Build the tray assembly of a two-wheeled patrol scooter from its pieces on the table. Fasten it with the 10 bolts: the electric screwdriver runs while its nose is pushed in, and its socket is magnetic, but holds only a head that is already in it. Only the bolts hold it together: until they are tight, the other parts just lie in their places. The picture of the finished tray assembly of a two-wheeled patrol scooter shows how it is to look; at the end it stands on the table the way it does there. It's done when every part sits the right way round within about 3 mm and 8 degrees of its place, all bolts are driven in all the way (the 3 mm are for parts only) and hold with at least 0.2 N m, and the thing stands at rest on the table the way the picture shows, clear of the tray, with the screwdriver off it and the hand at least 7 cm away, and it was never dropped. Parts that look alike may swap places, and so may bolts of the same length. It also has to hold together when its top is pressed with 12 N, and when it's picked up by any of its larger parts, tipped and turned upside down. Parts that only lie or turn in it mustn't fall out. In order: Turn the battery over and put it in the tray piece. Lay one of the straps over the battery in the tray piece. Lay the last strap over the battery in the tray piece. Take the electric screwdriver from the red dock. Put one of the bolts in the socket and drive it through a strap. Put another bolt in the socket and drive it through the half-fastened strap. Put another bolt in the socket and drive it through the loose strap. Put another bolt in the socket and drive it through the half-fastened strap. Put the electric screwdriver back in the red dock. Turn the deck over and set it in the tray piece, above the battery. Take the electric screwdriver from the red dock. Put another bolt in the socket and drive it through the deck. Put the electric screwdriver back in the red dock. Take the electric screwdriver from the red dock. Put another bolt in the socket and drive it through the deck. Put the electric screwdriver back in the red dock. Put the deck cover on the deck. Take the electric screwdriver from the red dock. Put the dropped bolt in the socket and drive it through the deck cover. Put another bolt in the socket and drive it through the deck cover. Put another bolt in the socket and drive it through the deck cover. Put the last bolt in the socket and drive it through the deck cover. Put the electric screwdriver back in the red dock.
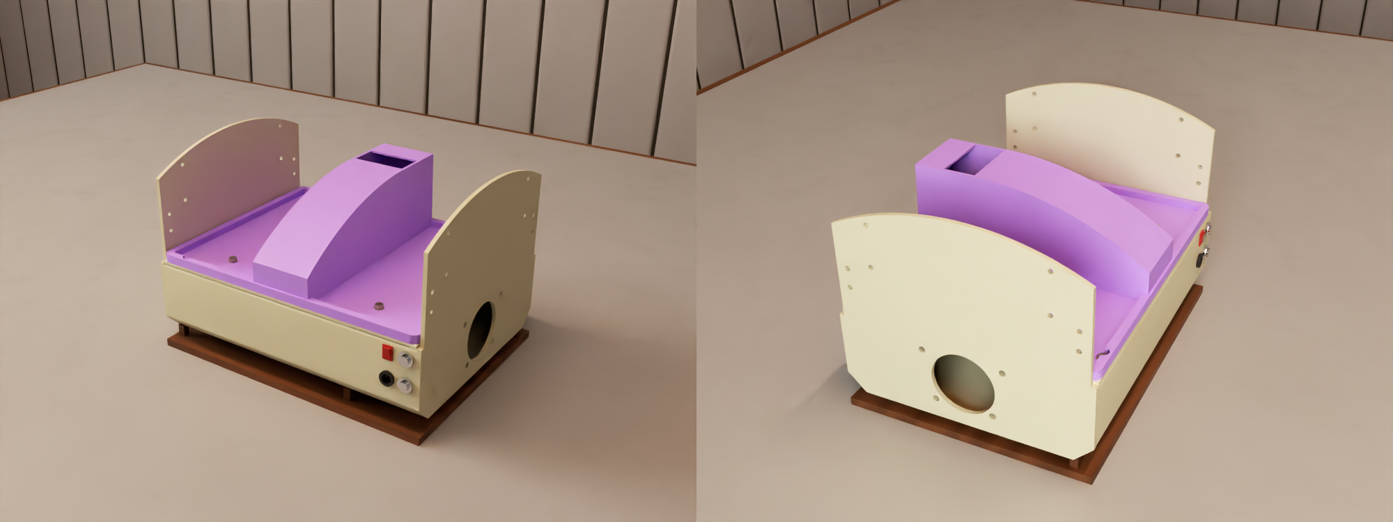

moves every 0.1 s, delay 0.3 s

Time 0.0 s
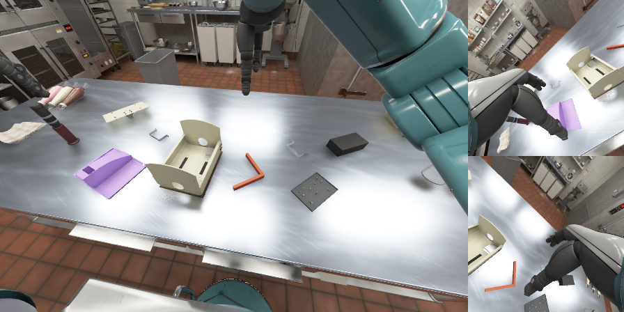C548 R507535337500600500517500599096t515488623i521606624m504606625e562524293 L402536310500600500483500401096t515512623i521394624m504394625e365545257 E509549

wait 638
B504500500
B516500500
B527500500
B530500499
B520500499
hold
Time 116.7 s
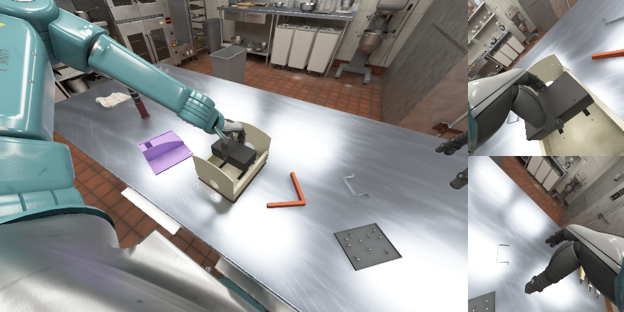C548 R621569304500600500553500585096t515491624i521603625m504603625e622540214 L499598345504600496439499421070t516496624i521411626m505411626e420510326 E532549

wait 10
Lt501476499
hold
hold
hold
hold
hold
hold
hold
hold
Lt500476498
hold
hold
hold
hold
hold
hold
Lt501476499
L501503500501500501500
L502511500502500502500
L502517499
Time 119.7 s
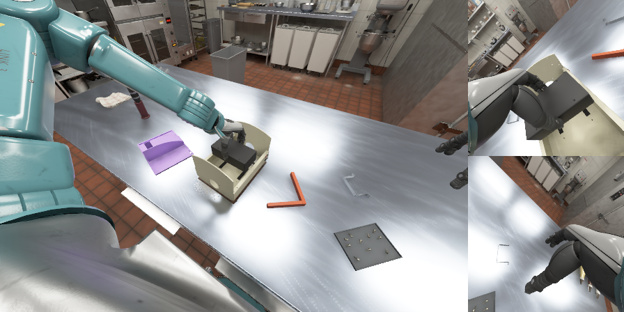C548 R621569304500600500553500585096t515491624i521603625m504603625e622540214 L499598345504600496439499421070t515496624i521411626m505411626e420510326 E532549

L502519499502501501500
L500520499
L499521499
L499520499t502476498
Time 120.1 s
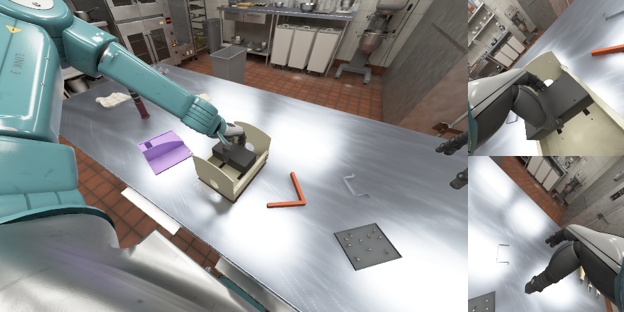C548 R621569304500600500553500585096t515491624i521603625m504603625e622540214 L499602345502600498439500421070t515496625i521411626m505411626e423512328 E532549

L500517500
L500511500
hold
hold
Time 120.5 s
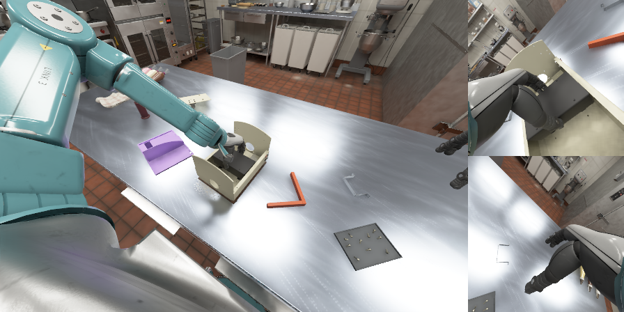C548 R621569304500600500553500585096t515491624i521603625m504603625e622540214 L499612345502600499439500421070t515496625i521411626m505411626e425519331 E532549

L500498499
hold
hold
Lt501476499
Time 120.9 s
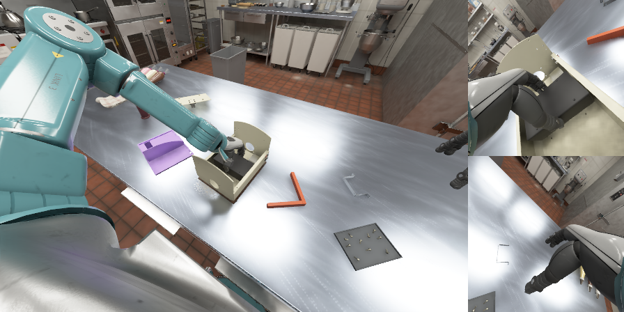C548 R621569304500600500553500585096t515491624i521603625m504603625e622540214 L499615345502600499439500421070t516496625i521411626m505411626e426522332 E532549

hold
hold
hold
Lt500476498
hold
hold
hold
hold
hold
hold
hold
hold
hold
hold
hold
hold
Lt501476499
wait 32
Lt502476499
hold
Lt502476498
hold
Lt501476498
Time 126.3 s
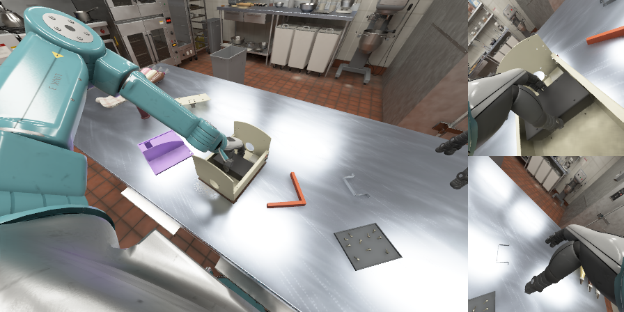C548 R621569304500600500553500585096t515491624i521603625m504603625e622540214 L499615345502600499439500421070t516496625i521411626m505411626e426522332 E532549

hold
hold
hold
hold
hold
hold
Lt500476499
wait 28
Lt500476498
hold
hold
L500498501500499500500
L500499502501499501500
L500499502
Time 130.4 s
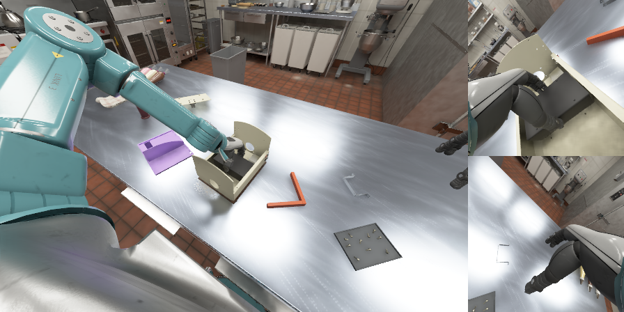C548 R621569304500600500553500585096t515491624i521603625m504603625e622540214 L499615345502600499439500421070t515496625i521411626m505411626e426522332 E532549

L500499501
hold
Lt501476499
hold
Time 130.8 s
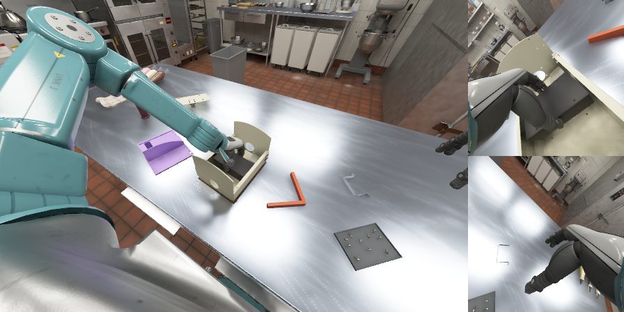C548 R621569304500600500553500585096t515491624i521603625m504603625e622540214 L499615345501600500439501420070t515496625i521411626m505411626e426522332 E532549

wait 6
Lt502476498
hold
hold
hold
hold
hold
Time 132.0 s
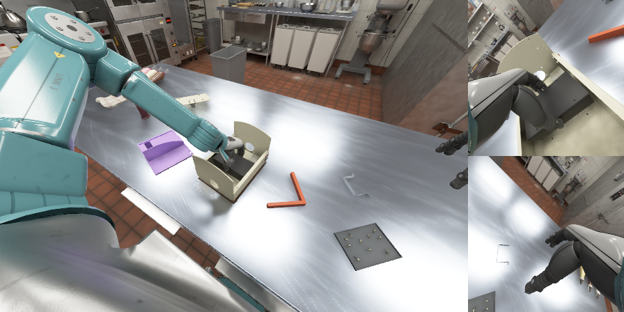C548 R621569304500600500553500585096t515491624i521603625m504603625e622540214 L499615346501600500439501420070t516496625i521411626m505411626e426522332 E532549

hold
L500499500t501476499
L501500500
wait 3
Lt500476498
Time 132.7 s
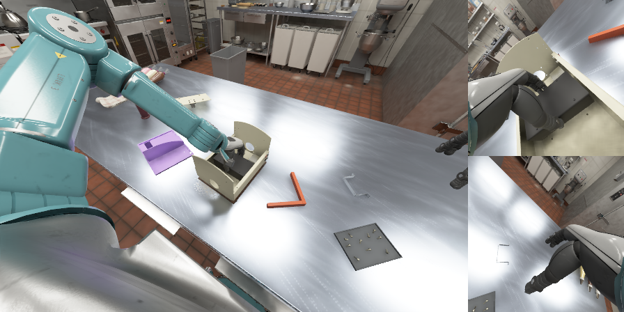C548 R621569304500600500553500585096t515491624i521603625m504603625e622540214 L499616346501600500439501420070t516496625i521411626m505411626e427522332 E532549

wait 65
Lm500509498
hold
hold
hold
hold
hold
hold
hold
hold
hold
hold
hold
hold
hold
hold
hold
hold
hold
hold
hold
hold
hold
hold
hold
hold
hold
hold
Lm500508499
L499498500
hold
hold
hold
hold
hold
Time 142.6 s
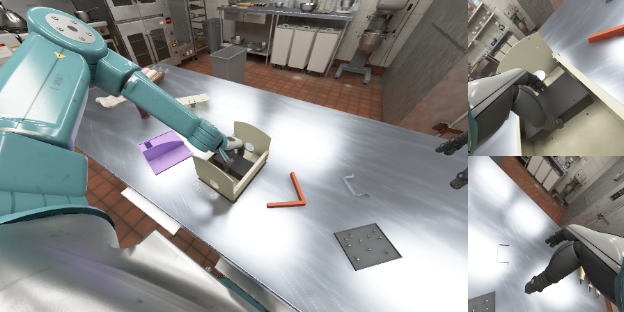C548 R621569304500600500553500585096t515491624i521603625m504603625e622540214 L499615346501600500439501420070t515496624i521411626m504411625e426522332 E532549

hold
hold
hold
hold
hold
hold
hold
hold
hold
Lt501476498
hold
hold
hold
hold
hold
hold
hold
hold
hold
hold
hold
hold
hold
hold
hold
hold
hold
hold
hold
hold
hold
hold
hold
hold
hold
hold
hold
hold
Li499515499
hold
hold
hold
hold
hold
hold
hold
hold
Lt501476499
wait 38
Lt500476499
hold
hold
hold
hold
hold
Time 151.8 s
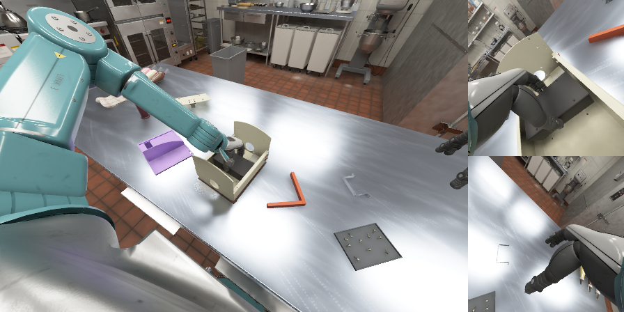C548 R621569304500600500553500585096t515491624i521603625m504603625e622540214 L499615346501600500439501420070t515496625i521412625m504411625e426522332 E532549

hold
hold
hold
L499498499501501500500
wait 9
Lt501476499
hold
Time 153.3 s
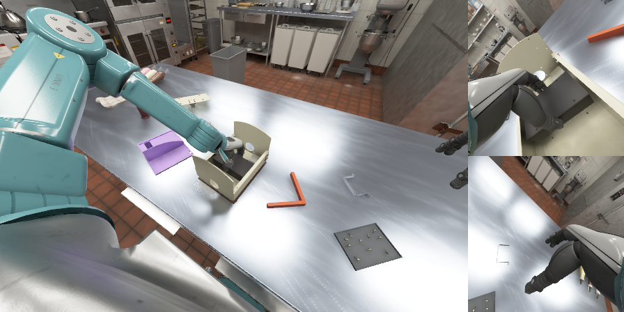C548 R621569304500600500553500585096t515491624i521603625m504603625e622540214 L499615346501600501439501421070t515496625i521412625m504411625e426522332 E532549

hold
hold
hold
hold
Lm500508500
hold
hold
Lt502476498
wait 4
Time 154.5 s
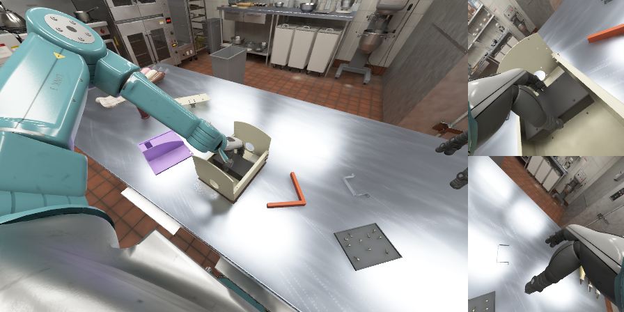C548 R621569304500600500553500585096t515491624i521603625m504603625e622540214 L499615346501600501439501421070t515496625i521411625m504411626e426522332 E532549

Lt501476499
hold
hold
Li500515500
hold
hold
Lt500477499m500509499
hold
hold
hold
Lt500476498
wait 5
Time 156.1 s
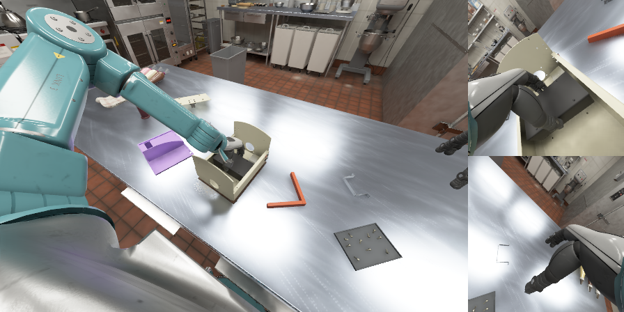C548 R621569304500600500553500585096t515491624i521603625m504603625e622540214 L499615346501600501439501421070t515496625i521411626m504411626e426522332 E532549

hold
hold
Lt501476499
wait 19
Lt502476499
hold
hold
hold
hold
hold
hold
hold
hold
hold
hold
hold
Lt500476499
hold
hold
Lt500476498
hold
hold
hold
hold
hold
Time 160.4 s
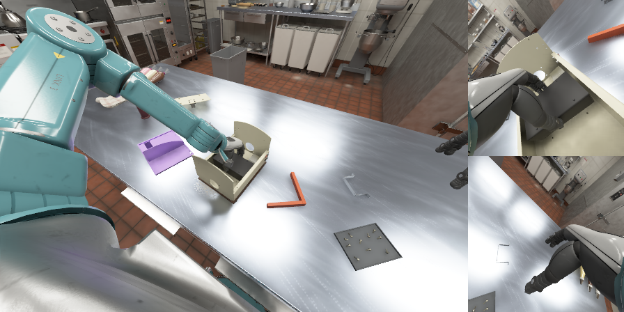C548 R621569304500600500553500585096t515491624i521603625m504603625e622540214 L499615346501600501439501421070t515496625i521411626m504411626e426522332 E532549

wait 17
L501499499
L502499499
Lt501477499
hold
hold
hold
hold
hold
hold
hold
hold
hold
Lt502476499
hold
hold
hold
hold
hold
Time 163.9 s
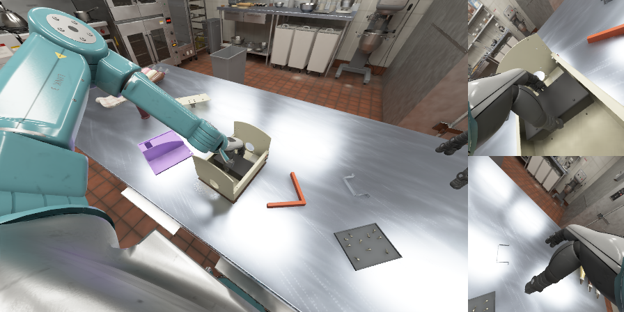C548 R621569304500600500553500585096t515491624i521603625m504603625e622540214 L499615345501600501439501421070t515496625i521411626m504411626e426522332 E532549

hold
hold
hold
hold
hold
hold
hold
hold
hold
Li499516499
hold
hold
hold
hold
hold
hold
hold
hold
hold
hold
Lm501508499
hold
Lt501476499
hold
hold
hold
hold
hold
Lm500508499
hold
hold
hold
Li500515500
hold
hold
hold
Lt500476498
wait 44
L500500500t500484500i500510500m500506499
Lt500496500i500502500m500501500
Lt500501500i500499500m500499500
Lt500501500i500499500m500499500
Lt500501500i500498500m500498500
Lt500502500i500498500m500497500
Lt500506500i500493500m500493500
Lt500509500i500491500m500491500
hold
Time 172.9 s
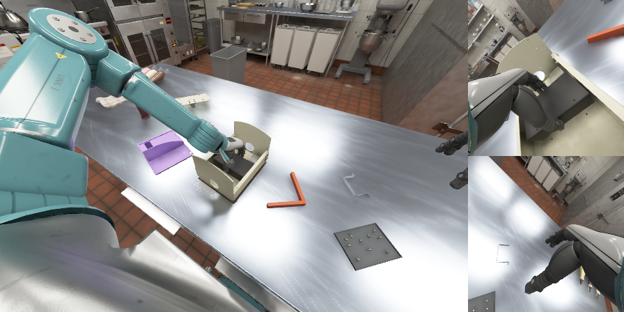C548 R621569304500600500553500585096t515491624i521603625m504603625e622540214 L499616345501600501439501421075t515499624i521409626m504409626e427522332 E532549

Lt500503500i500497500m500496499
Li500499500
hold
hold
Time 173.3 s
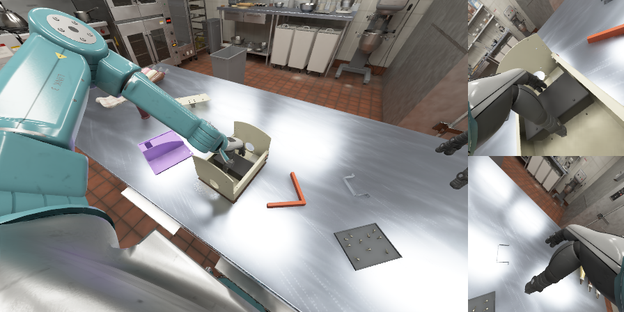C548 R621569304500600500553500585096t515491624i521603625m504603625e622540214 L499616345501600501439501421094t515508624i521399626m504399626e426522332 E532549

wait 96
L500496499
L501487499
L501476500
L500465500
L499458500
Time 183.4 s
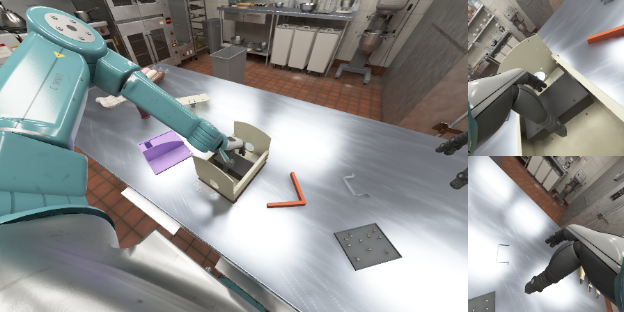C548 R621569304500600500553500585096t515491624i521603625m504603625e622540214 L499614345501600501439501421094t515508624i521399626m504399625e426522332 E532549

L499456499
L500457500
L499458500
L499458500
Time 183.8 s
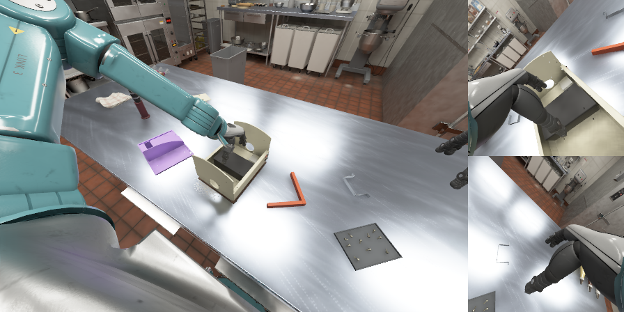C548 R621569304500600500553500585096t515491624i521603625m504603625e622540214 L499601345501600501439502421094t515508624i521399626m504399625e423512328 E532549

L500459499
L501463499
L502471500
L501481501
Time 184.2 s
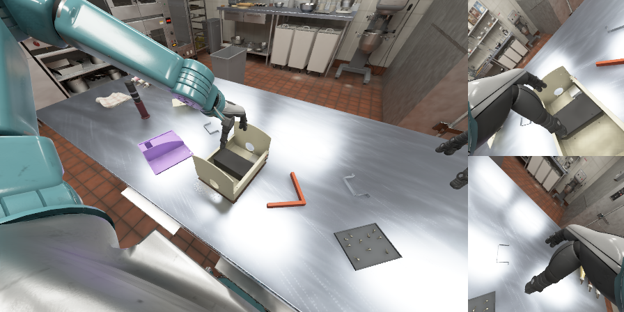C548 R621569304500600500553500585096t515491624i521603625m504603625e622540214 L499580345501600501439501421094t515508624i521399626m504399625e418501320 E532549

L501491501
hold
hold
hold
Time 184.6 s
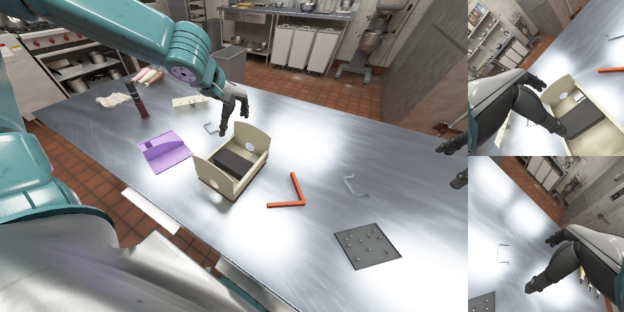C548 R621569304500600500553500585096t515491624i521603625m504603625e622540214 L499569345501600501439501421094t515508624i521399626m504399625e416494315 E532549

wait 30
E493500
E472498
E441496
E408493
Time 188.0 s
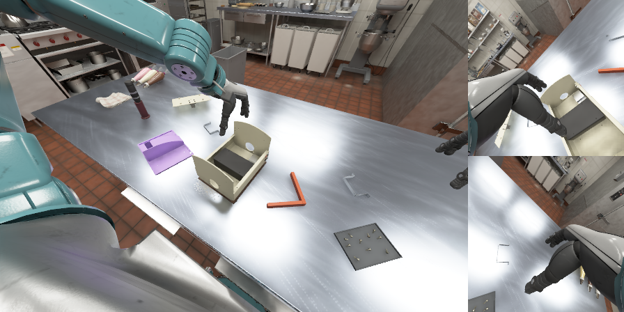C548 R621569304500600500553500585096t515491624i521603625m504603625e622540214 L500569345501600501439501421094t515508624i521399626m504399625e416494314 E532549

E384491
E373491
E378491
E398493
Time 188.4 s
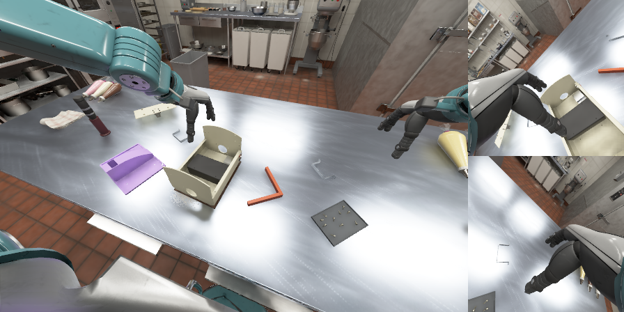C547 R596569334500600500528500596096t515491624i521603625m504603625e622540248 L469570341501600501462501407094t515508624i521399626m504399625e397495289 E516548

E432495
hold
hold
hold
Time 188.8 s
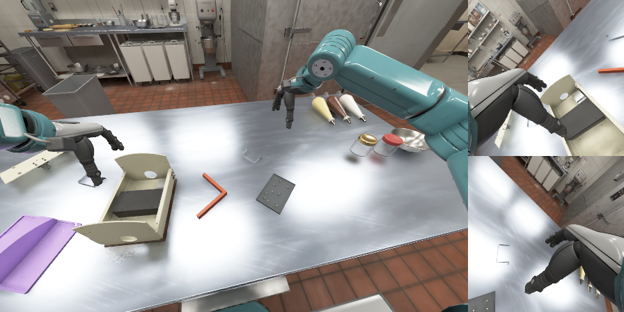C545 R534570369500600500478500597096t515491624i521603625m504603625e598541305 L419570312500600501512501401094t515508624i521399626m504399625e382495232 E487545

hold
hold
hold
hold
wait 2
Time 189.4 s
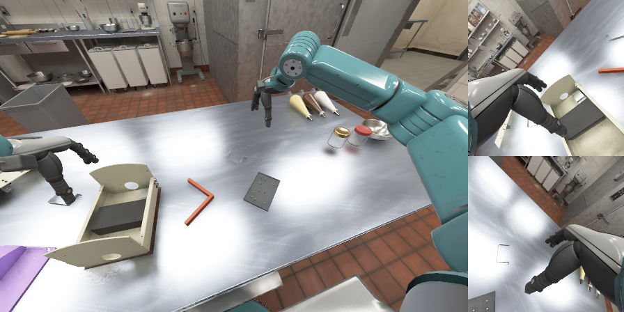C545 R523570371500600500470500595096t515491624i521603625m504603625e592541313 L413571305500600501520501402094t515508624i521399626m504399625e382495222 E482545

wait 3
R497504500500503500500
R492513501500508500500
R485525502500514500500t500508501i500494500m500495500
R480535503500519500500t500514501i500488500m500489500e476510510
R477541502500523500500t500514500i500488500m500488500
R476543502500525500500t500511500i500489500m500488500
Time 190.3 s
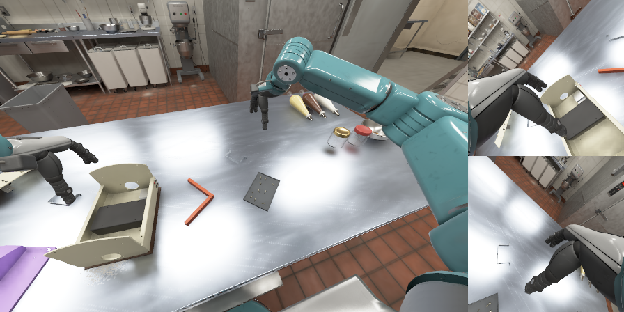C545 R520574371500600500478500597096t515491624i521603625m504603625e590542314 L413570305500600501520501402094t515508624i521399626m504399625e382495222 E482545

R475543501500525500500t500512500i500488500m500488500
R476542502501525499500t500514500i500488500m500488500
R476541503501525499500t500512500i500488500m500488500
R476540504500524500500t500502500i500498500m500499500
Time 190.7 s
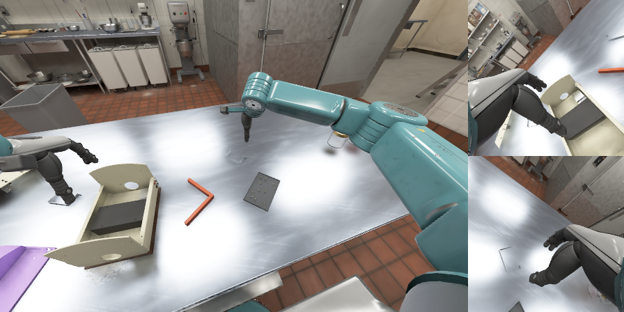C545 R510591372500600499512501599065t515507624i521587626m504588625e577548318 L413570305500600501520501402094t515508624i521399626m504399625e382495222 E482545

R479536503500520500500t501514497i500490498m500495499e456514496
R485529501501515500500t502529491i499480495m500490497
R491519500501510500500t504540484i499472491m500484496
Rt503528489i499480494m500487497
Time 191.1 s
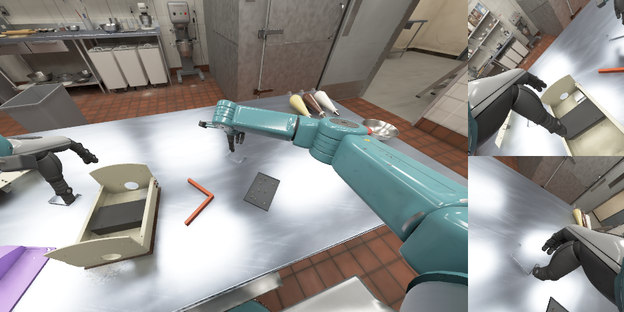C545 R500609374500600499546501589043t515519624i521576625m504578625e557557319 L413570305500600501520501402094t515508624i521399626m504399625e382495222 E482545

R499502500t498476508i501516505m500504503
hold
hold
hold
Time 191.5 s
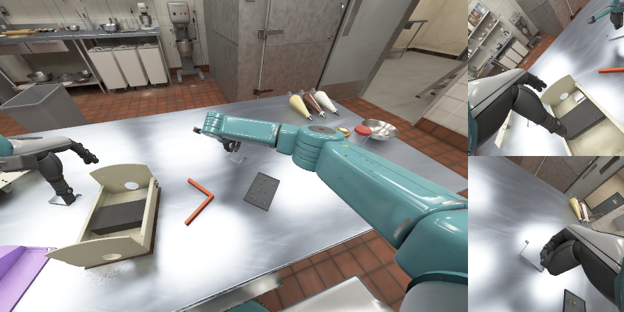C545 R497616374500600500557500582000t517549616i520557622m504563622e547561318 L413571305500600501520501402094t515508624i521399626m504399625e382495222 E482545

Rt500497500m500501500
hold
hold
hold
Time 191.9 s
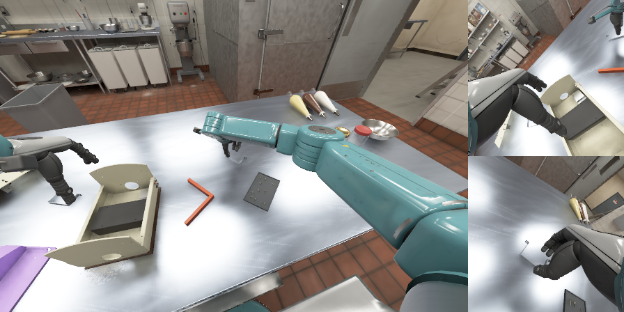C545 R497616374500600500557500583035t515522625i521572626m504572625e547561318 L413571305500600501520501402094t515508624i521399626m504399625e382495222 E482545

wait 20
R500501500t500503500i500497500m500497500
R500507501t500507499i500495499m500498499
R500514502t501517496i499489497m500494498
R500518502t500500501i500499500m500499500
R501518501t500495501i500503501
R500516500
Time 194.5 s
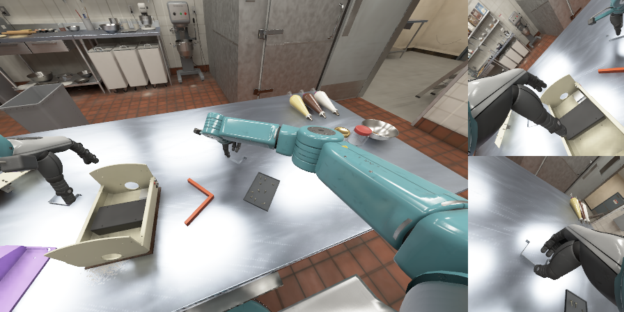C545 R497618374500600500557500582028t515526624i521568625m504570625e547561318 L413571305500600501520501402094t515508624i521399626m504399625e382495222 E482545

R500513500
R499508500
hold
R500500500
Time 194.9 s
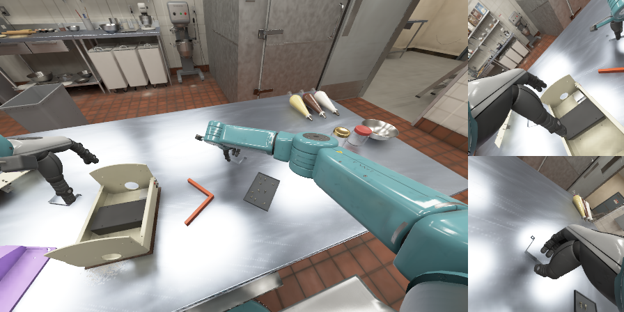C545 R497625374500600500557500582029t515525624i521569625m504569625e545565316 L413571305500600501520501402094t515508624i521399626m504399625e382495222 E482545

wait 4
R500501500
R500503501
R500503500
R500502500
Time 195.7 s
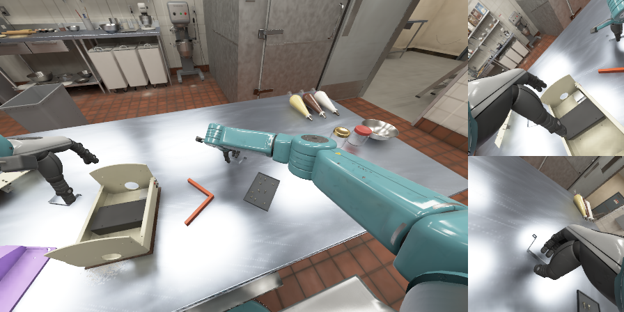C545 R497626374500600500556500583030t515524624i521569625m504569625e544566316 L413571305500600501520501402094t515508624i521399626m504399625e382495222 E482545

R500502500
R500503500
R500503500
R500500500
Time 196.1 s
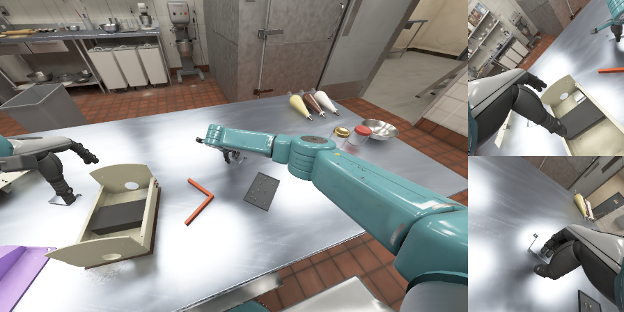C545 R497627375500600500557500583030t515524624i521569625m504569625e544566316 L413571305500600501520501402094t515508624i521399626m504399625e382495222 E482545

hold
hold
hold
hold
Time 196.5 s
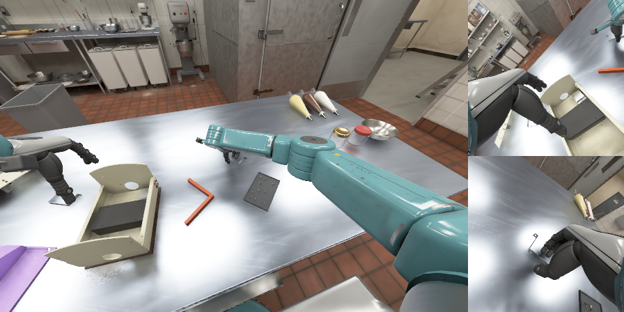C545 R497628375500600500556500583030t515524624i521569625m504569625e544566316 L413571305500600501520501402094t515508624i521399626m504399625e382495222 E482545

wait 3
Rt500503500i500497500m500498500
Rt500505500i500495500m500495500
Rt500505500i500495500
Rt500504500i500495500m500495500
Rt500504500i500495500m500495500
Ri500495500m500495500
Rt500504500i500494500m500495500
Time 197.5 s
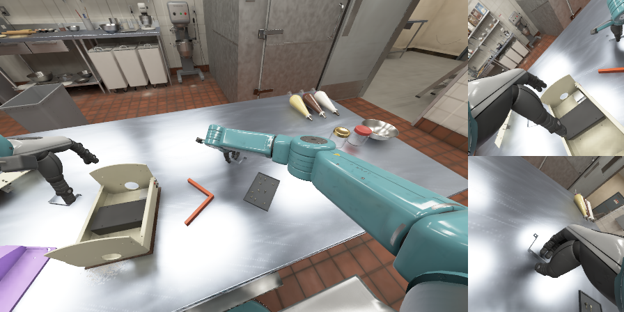C545 R497628375500600500556500583021t515529624i521565625m504565625e544566316 L413571305500600501520501402094t515508624i521399626m504399625e382495222 E482545

Rt500504500i500494500m500495500
Rt500504500i500494500m500495500
Rt500504500i500493500m500495500
Rt500504500m500495500
